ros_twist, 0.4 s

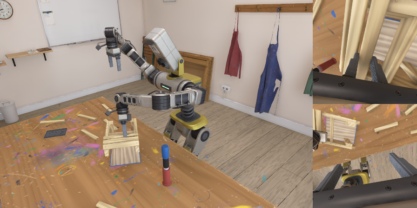R 348 -204 497, 0 0 -100, 0 -100 0, 110. L 454 67 178, 15 30 -94, -41 -85 -34, 27. Base. Camera 879 1106 868, -48 -77 -42, -83 55 -6

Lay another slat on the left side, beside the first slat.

right_twist: {linear: {x: 0.000, y: 0.000, z: 0.000}, angular: {x: 0.00, y: 0.00, z: 0.00}}
right_gripper: {position: 0.110}
left_twist: {linear: {x: -0.001, y: 0.000, z: -0.003}, angular: {x: 0.02, y: -0.01, z: 0.00}}
left_gripper: {position: 0.041}
cmd_vel: {linear: {x: 0.000, y: 0.000}, angular: {z: 0.000}}
